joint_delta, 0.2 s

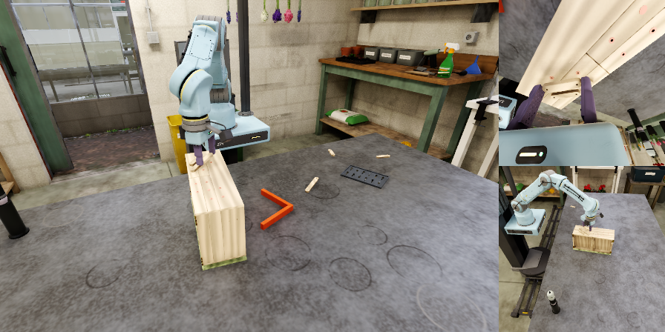R joints 18 47 -8 67 -16 78 85, 649 -240 204, 1 0 -100, 73 -69 1, 60. Torso joints 490. Base. Camera 1273 -365 521, -81 34 -48, 40 92 -2

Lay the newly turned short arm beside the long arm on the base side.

R499507499501501495502498 B500500500
